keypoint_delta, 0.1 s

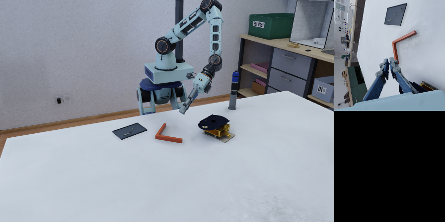R 73 528 1127, -57 65 -50, 14 67 73, 6. Base. Camera 663, 0 43 90, 100 1 0

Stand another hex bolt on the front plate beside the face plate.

R554510500491478491478467484 B500500500
